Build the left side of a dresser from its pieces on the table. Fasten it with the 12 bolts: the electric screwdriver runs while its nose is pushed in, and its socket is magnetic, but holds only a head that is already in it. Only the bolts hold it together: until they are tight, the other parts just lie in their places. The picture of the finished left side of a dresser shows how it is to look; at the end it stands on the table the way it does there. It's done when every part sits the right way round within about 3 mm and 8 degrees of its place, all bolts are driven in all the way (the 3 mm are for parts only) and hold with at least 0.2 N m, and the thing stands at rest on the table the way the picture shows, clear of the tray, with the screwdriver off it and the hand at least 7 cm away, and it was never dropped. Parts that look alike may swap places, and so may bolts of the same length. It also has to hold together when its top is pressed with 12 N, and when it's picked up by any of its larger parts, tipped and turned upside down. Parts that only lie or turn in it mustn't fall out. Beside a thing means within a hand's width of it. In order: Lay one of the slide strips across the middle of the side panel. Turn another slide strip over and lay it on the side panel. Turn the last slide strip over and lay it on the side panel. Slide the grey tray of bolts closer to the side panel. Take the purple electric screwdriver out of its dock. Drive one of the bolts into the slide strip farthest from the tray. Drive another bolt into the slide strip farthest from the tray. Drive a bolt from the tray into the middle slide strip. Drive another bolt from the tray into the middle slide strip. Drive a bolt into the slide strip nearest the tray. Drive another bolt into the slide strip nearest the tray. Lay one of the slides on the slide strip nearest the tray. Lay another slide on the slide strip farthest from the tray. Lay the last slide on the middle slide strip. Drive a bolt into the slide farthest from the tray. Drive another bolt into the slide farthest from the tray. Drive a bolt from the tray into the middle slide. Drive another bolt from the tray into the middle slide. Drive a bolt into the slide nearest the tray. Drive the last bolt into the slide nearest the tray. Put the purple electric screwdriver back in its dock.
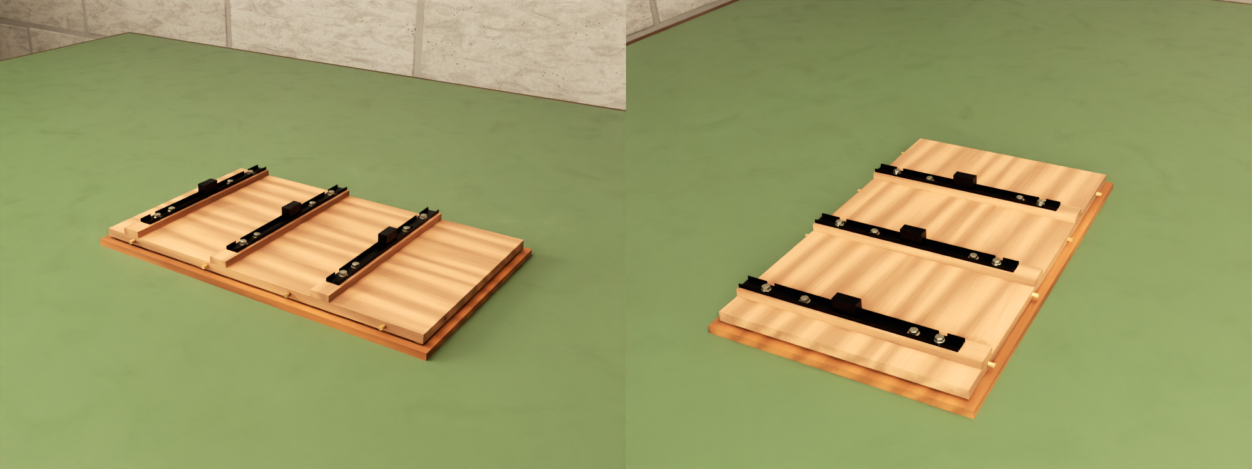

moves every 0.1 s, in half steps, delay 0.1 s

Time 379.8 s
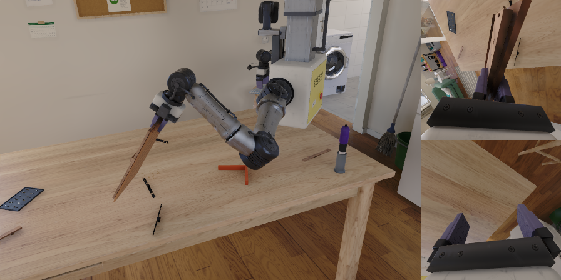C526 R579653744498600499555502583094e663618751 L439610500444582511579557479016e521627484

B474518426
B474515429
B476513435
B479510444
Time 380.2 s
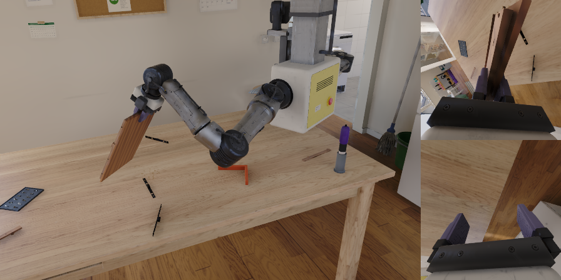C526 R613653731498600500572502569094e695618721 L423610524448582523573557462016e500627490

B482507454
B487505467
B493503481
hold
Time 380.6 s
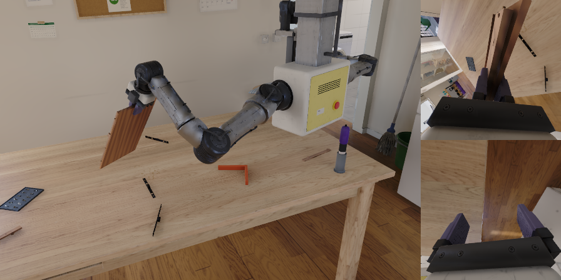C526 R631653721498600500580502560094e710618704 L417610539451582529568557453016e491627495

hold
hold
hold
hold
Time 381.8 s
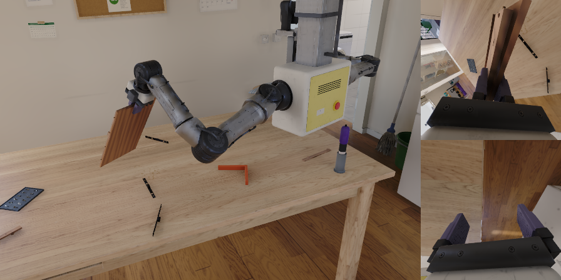C526 R631653721498600500580501560094e709618704 L417610540451582529567557453016e491627495

R500524500e500524500 L500520500e500524500
R498540499e500542500 L498536499e499538502
R498550499e500552500 L498544499e499550502
R500554500e500554500 L500550500e499554502
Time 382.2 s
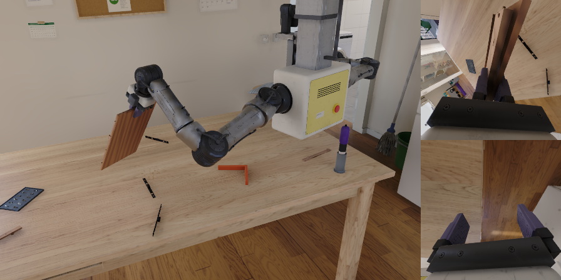C526 R631659721498600500580502560094e709626704 L417616540451582529568557453016e491635496

R500552500e500552500 L500548500e498552499
R500540500e499542502 L500538500e498542499
R498526499 L500522500
R497510500e500512500
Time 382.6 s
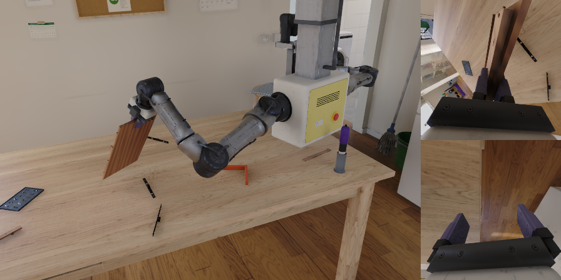C526 R632669721498600500580501560094e710634704 L417626540451582529568557453016e491644495

Le497504500
Re500504500
Le496504502
Re503486500
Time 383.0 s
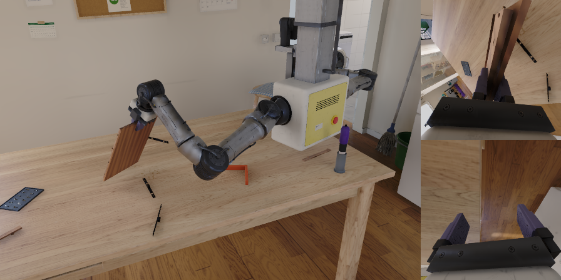C526 R631669721498600500580501560094e709636705 L417626540451582529567557453016e491643495

hold
hold
hold
hold
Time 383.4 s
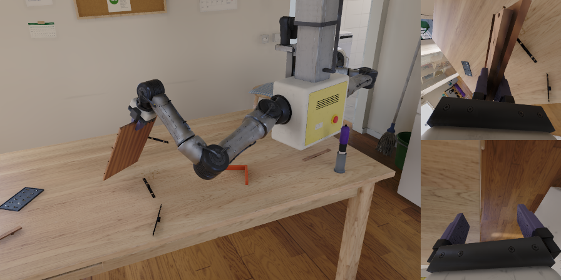C526 R631670721498600500580501560094e709635704 L417627540451582529567557453016e491644495

hold
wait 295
L494498498502498504500
L485502493501496506500
L472508484501490508500e500508500
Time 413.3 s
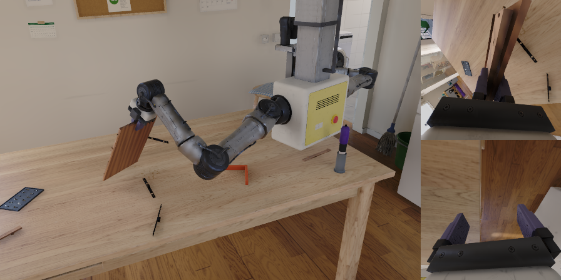C526 R631670721498600500580501560094e709635705 L416627539450582529567558454016e491644495

L452514470503484512500
L432522460505478516500
L416528455505476519500
L408532452506472522500e498506503
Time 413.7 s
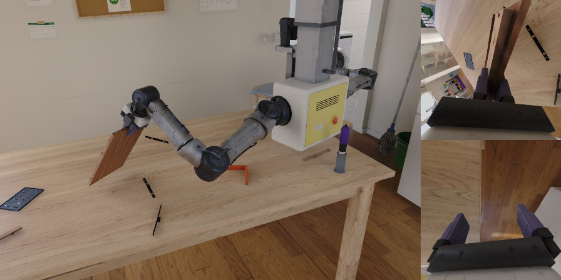C526 R631669721498600500580501560094e709636705 L404631532439576523567565464016e492645495

L407530448506470522500
L409528447504470524500
L411528446504472524500e486498512
L412528447504472524500
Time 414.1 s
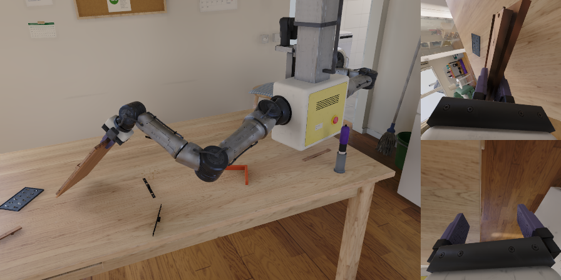C526 R631670721498600500580501560094e709635705 L385638521424565510562576480016e490645496

L412528447506472522500
L412532447504470521500e469490524
R498500499 L410530450504470524500
L408530452504470524500
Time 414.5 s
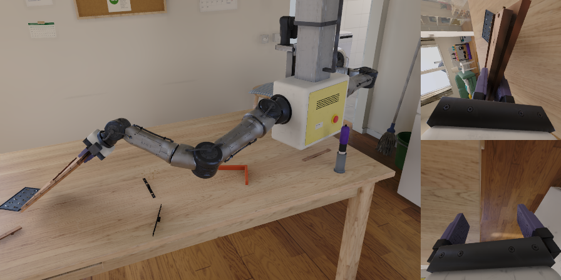C526 R631670721498600500580501560094e709635704 L366645508415553494553585495016e484642502

L410530453503472522500
L419532455501474521500
L434532461504478518500
L452532470502482514500
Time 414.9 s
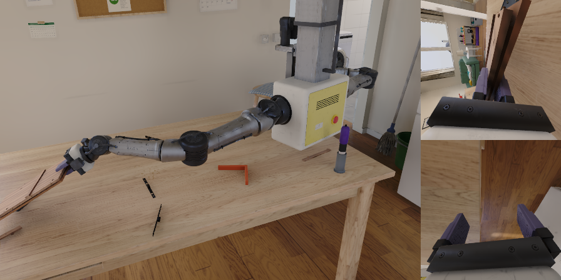C526 R631670721498600500580501560094e709635704 L348653498411540478540592506016e471633515

L471530482500488510500
L483530489499494507500
L491530493
L494522495e488518521
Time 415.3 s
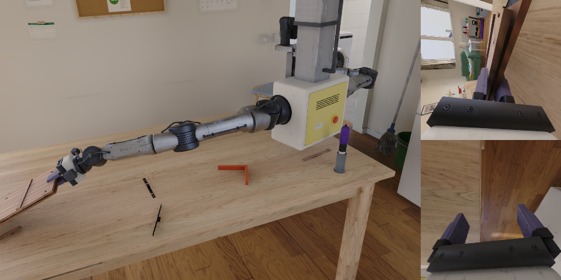C526 R631670721498600500580501560094e709635705 L344661495411536473535593510016e466632524

L495514496
L498508496
L502500494
L505494491499500502500
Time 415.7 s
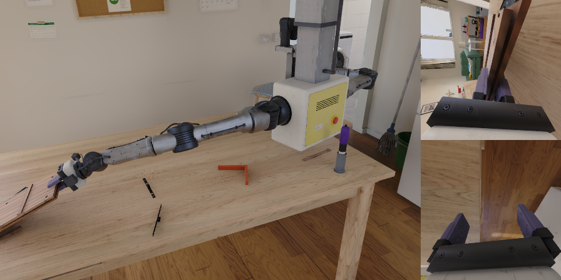C526 R631669721498600500580501560094e709636705 L344664495411536472535593510016e466633524

L508488486
L511486483500498500500
L513486480
L514486478500500500500
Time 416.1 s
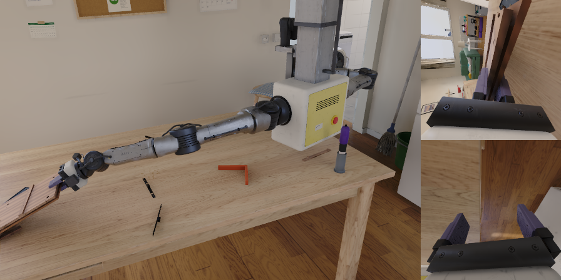C526 R631670721498600500580501560094e709636705 L346663492412538472537592510016e469633518

L520484475501500498500
L522482474501500498500
L528482474501500496500
L531478476502500494500e527502465
